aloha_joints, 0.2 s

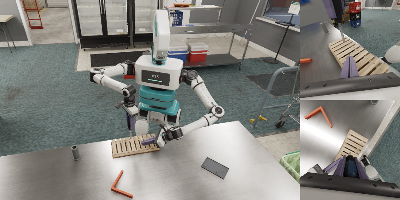R joints 100 23 -92 93 -80 91 110, 460 -70 197, 0 0 -100, -64 -77 0, 30. L joints 55 44 -78 96 -67 43 -65, 444 15 56, 0 -82 -57, -100 0 0, 2. Torso joints 332. Base. Camera 1360 302 1035, -80 -22 -55, -28 96 3
[0.966, 0.776, -1.364, 1.670, -1.162, 0.753, -1.134, 0.01, 1.747, 0.408, -1.614, 1.623, -1.400, 1.591, 1.912, 0.24, 0.332, 0.000, 0.000, 0.000]

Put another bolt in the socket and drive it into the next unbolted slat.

[0.955, 0.766, -1.301, 1.625, -1.078, 0.798, -1.203, 0.00, 1.767, 0.311, -1.599, 1.394, -1.391, 1.633, 1.785, 0.00, 0.332, 0.000, 0.000, 0.000]
